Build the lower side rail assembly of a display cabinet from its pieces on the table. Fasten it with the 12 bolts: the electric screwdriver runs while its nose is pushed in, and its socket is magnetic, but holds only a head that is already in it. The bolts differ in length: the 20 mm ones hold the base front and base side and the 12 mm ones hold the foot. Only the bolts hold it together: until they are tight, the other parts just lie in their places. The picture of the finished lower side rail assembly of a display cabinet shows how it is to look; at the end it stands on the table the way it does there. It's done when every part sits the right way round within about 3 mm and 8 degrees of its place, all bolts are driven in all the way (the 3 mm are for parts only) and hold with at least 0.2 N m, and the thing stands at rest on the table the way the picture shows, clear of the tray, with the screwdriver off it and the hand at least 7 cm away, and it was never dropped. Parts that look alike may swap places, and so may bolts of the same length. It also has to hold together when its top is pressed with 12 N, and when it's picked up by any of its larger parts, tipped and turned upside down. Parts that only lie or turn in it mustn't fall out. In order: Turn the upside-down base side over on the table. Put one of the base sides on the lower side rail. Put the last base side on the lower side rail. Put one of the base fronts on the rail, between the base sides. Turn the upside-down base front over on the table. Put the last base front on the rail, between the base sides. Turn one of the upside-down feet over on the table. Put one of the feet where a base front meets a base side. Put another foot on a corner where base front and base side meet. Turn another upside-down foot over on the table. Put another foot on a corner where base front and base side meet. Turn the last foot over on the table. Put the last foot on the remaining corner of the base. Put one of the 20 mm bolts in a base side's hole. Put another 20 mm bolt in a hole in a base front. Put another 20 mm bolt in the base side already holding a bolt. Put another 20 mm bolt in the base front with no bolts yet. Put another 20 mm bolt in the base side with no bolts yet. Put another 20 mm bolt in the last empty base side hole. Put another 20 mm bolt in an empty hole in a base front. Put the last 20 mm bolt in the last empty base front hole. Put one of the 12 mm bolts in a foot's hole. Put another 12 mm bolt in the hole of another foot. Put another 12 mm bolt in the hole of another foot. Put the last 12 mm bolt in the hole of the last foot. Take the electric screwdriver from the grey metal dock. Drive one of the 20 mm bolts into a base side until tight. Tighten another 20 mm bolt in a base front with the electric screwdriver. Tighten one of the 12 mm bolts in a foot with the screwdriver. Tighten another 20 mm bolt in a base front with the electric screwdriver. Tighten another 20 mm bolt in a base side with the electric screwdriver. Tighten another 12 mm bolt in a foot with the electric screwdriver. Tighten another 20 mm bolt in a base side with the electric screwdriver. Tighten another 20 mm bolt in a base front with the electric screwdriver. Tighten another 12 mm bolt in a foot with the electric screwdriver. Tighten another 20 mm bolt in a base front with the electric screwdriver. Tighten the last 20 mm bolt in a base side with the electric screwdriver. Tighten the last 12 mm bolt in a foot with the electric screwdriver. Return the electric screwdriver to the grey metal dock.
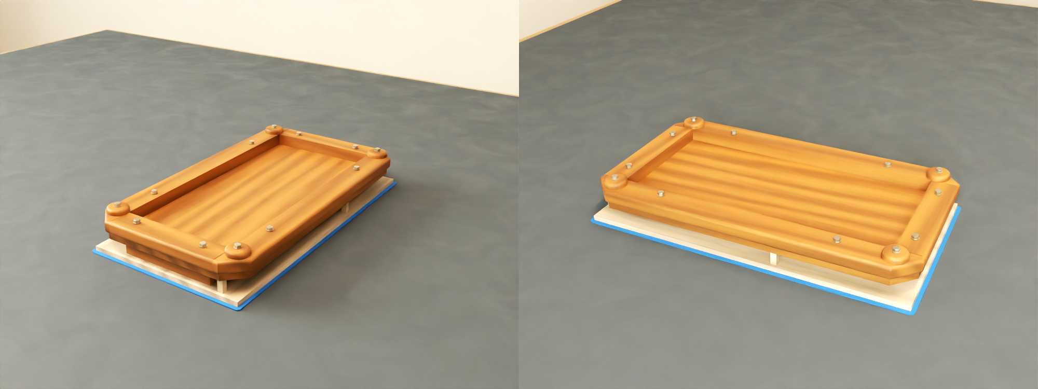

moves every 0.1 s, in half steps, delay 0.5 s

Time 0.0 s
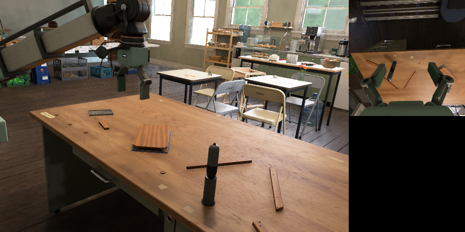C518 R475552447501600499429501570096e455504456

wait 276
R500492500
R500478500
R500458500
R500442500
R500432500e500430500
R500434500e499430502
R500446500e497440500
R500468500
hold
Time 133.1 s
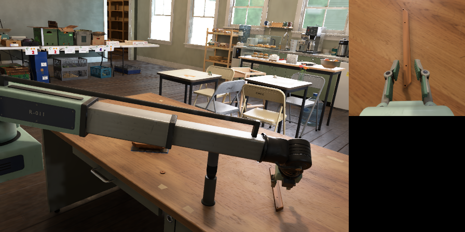C518 R603631467515574566598499479038e568586432

R500500500500500500500
hold
hold
hold
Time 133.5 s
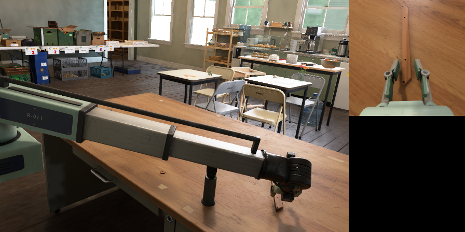C518 R602635464516571569598499479038e567591429

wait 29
R500502500
R500504500
R498508499
R498516499
R498522499
R497526500
R500526500
R500522500
R500516500500500500462
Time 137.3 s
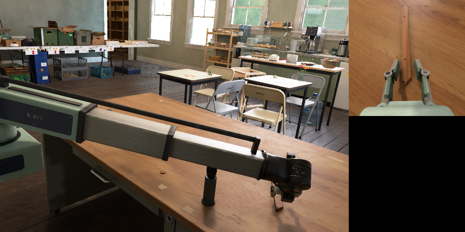C518 R602635464516571569598499479038e567592429

hold
hold
R500500500
hold
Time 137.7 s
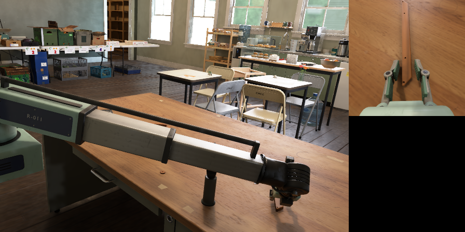C518 R602639464516571569598499479038e567596429

hold
hold
hold
hold
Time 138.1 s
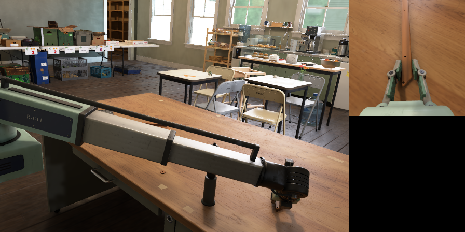C518 R602641464516571569598499479025e567596429

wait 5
R500498500
R500490500497502500500
R500474500492502501500
R500446503482500505500
R499418504473500508500
R501398506463500511500
R500384507456500510500
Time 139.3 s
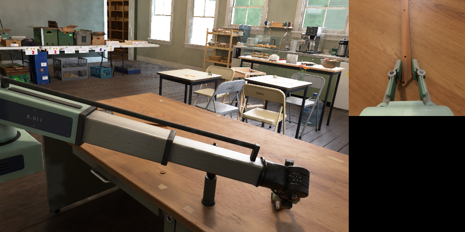C518 R602641464516571569598499478025e567596429

R497378510450498511500
R498376513445496512500
R499374519442494513500
R500374524439490513500
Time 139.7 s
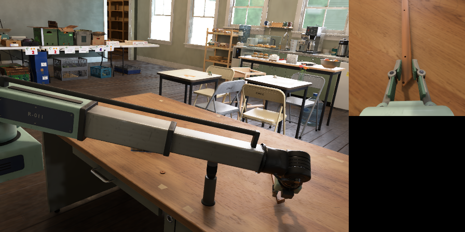C518 R602630465514580559598499478025e568582434

R497376532438486512500
R495382535433482512500
R495388538430478509500
R496398541428476508500
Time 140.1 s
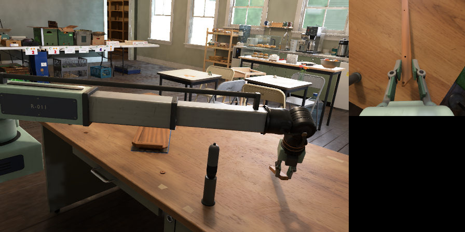C518 R602608467506595529598499481025e571558449

R494408543428476505500
R493424544428476505500
R493438544427478502500
R493456541427478500500
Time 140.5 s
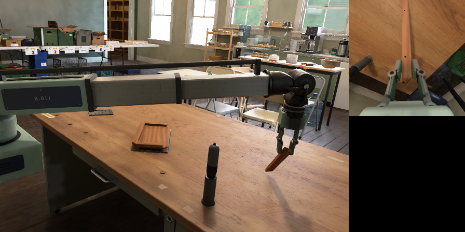C518 R601591472500600498599500489025e575538471

R492476539426482497500
R495498535425484496500
R497522532426490494500
R497544535433494494500
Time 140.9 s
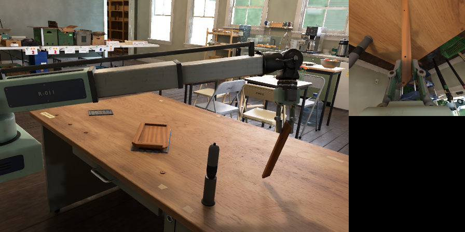C518 R600577480501589455600501504025e574530497

R495552545452496495500
R491556565480498498500
R488556590512500501500
R488562607538500505500
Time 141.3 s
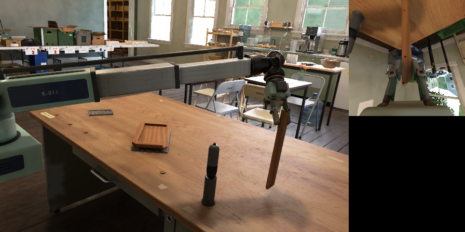C518 R599577485508564423599501511025e570541519

R489576612556500508500
R490590608565500509500
R490602598567500508500
R490612586567500508500
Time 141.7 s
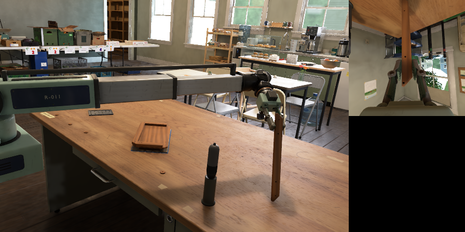C518 R598583494510552415599501512025e568555533

R489608581566500507500
R488606580564500506500
R493614569561500507500
R497618557559502507500
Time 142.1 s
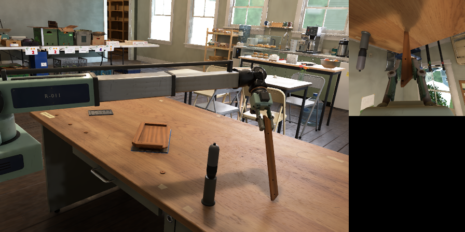C518 R596595513508575434599501513025e567554540

R498622548556502508500
R499624536553500505500
R499618526545500505500
R497604515537500504500
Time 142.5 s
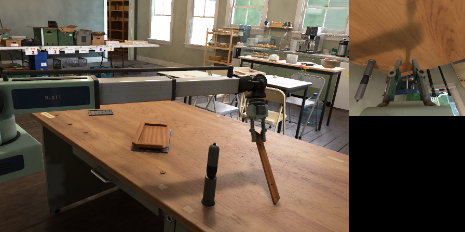C518 R594615526504594465599501513025e567560536

R499576509528500502500
R500548503
R499524502
hold
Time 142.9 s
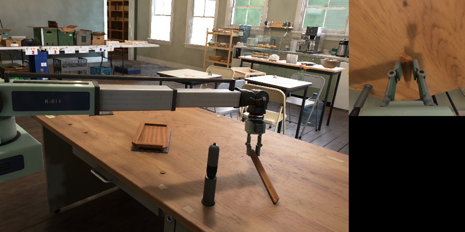C518 R594632531501599488599501513025e569574529

R499504502504500501500
hold
hold
hold
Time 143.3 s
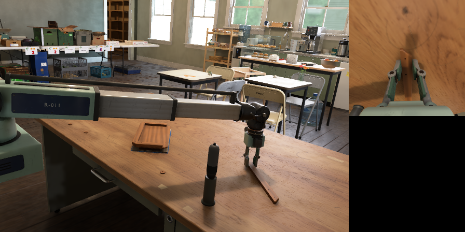C518 R594642532500600499599500513025e569582524

hold
hold
hold
hold
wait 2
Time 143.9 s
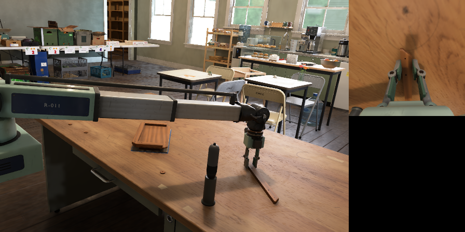C518 R594642532500600499599500513025e569583524

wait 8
R500502500502500501515
R500502500502500501513
hold
hold
R501500498
R501500496
R501500488
R501500474
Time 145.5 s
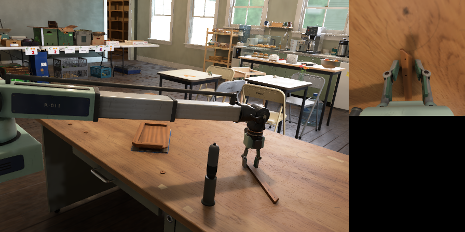C518 R594642532499600500599501513038e569583524

R506500457
R507500441
R508500430
R507498424
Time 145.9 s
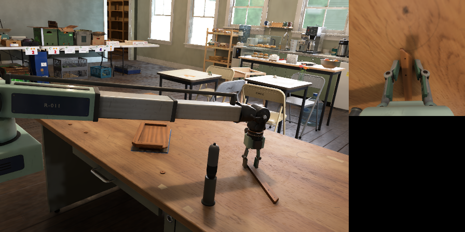C518 R594642532499600500599501513038e569583523

R508498427
R508498440
R507498459
R505498476
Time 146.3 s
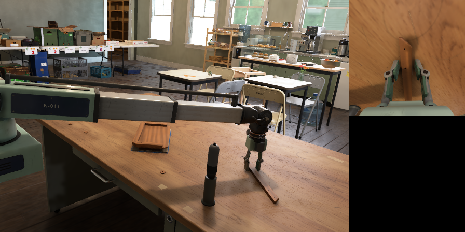C518 R595642522499600500599501513038e570583516

hold
hold
R500500500500500500462
hold
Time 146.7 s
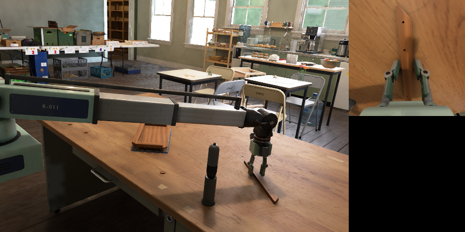C518 R596642513499600500599501513038e571583507

hold
hold
hold
hold
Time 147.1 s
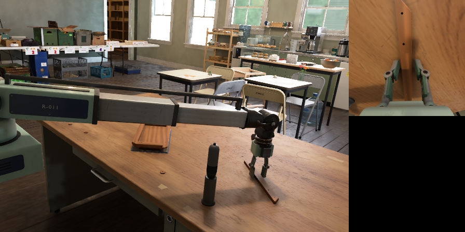C518 R596642512499600500599501513038e571582505

hold
hold
hold
hold
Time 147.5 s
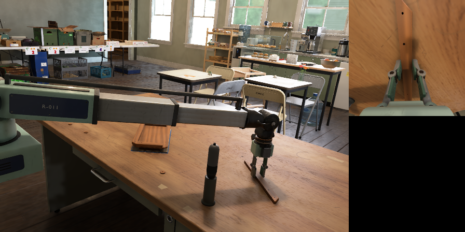C518 R596642512499600500599501513024e571582505

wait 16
R500498500
R500494500
R497486500
R496478502
R486474512
R473474528500502500500
R451474549
R428472567498504499500
R413476581498504499500
R407480591500504500500
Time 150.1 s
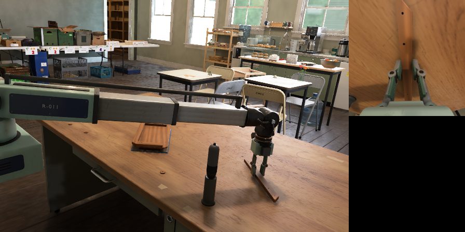C518 R595638513499600500599501513024e571580506

R404486594500504500500
R402488597502504501500
R401488599500504500500
R402490597500504500500
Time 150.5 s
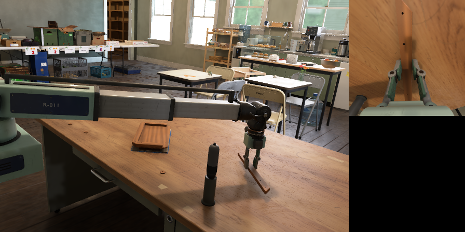C518 R586635522500600500599500512024e561576514

R403490596500506500500
R401490594
R400490593502504501500
R398492592502504501500
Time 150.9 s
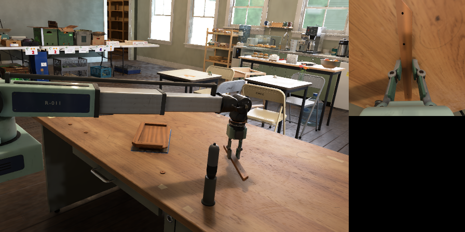C518 R571633537500600500600500509024e546574527

R401492592502504501500
R404492594500504500500
R406492595500504500500
R406494595500506500500
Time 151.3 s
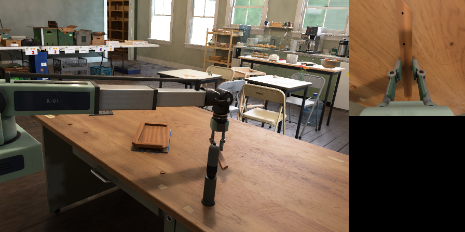C518 R553631554500600500600500507024e531573540

R406496595
R406498595500504500500
R407498596500504500500
R405496597502504501500
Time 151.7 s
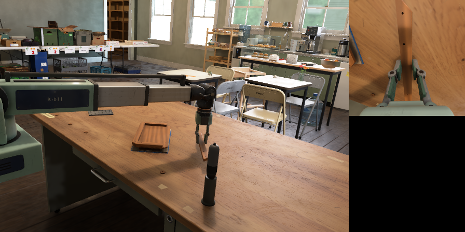C518 R539630567500600500600500505024e517572553

R406496595502504501500
R405498592502504501500
R420506578500504500500
R439514562
